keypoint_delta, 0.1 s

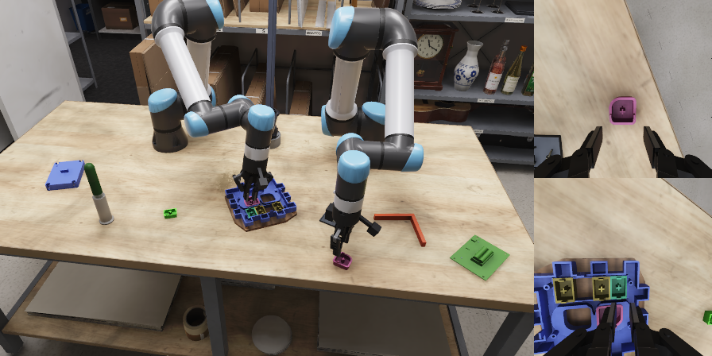R -56 817 997, -14 99 -5, -94 -15 -32, 17. L 210 839 798, 0 100 1, -52 1 -85, 54. Camera 917, 0 60 80, 100 0 0

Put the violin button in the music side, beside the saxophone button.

R500496500500500501500500501 L500500500
